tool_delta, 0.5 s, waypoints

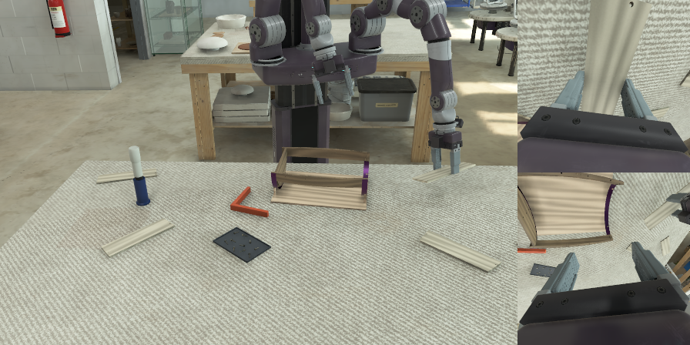R 224 510 1477, 23 93 -27, 97 -23 4, 87. L 579 744 1398, 10 97 -21, 49 -23 -84, 61. Base. Camera 841, -2 46 89, 100 4 0

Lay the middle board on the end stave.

R501485511472481520496 L472488404459493512490 B500500500
